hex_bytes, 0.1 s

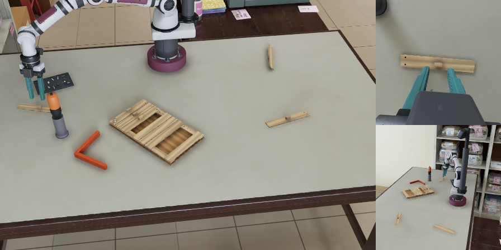R -584 1073 1342, -4 99 -16, -98 0 20, 34. Camera 1130, 0 67 74, 100 1 0

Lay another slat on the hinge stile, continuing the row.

802800874800800800945
